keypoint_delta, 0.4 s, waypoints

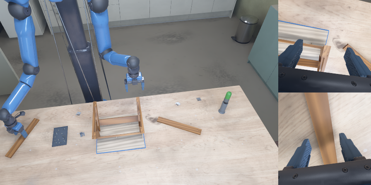R -833 1249 771, 0 100 1, 95 0 -31, 65. L -57 1040 978, 0 100 0, 99 0 13, 94. Base. Camera 2051, -2 74 67, 100 3 0

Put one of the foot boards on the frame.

R501528500499500499499500499 L500500500
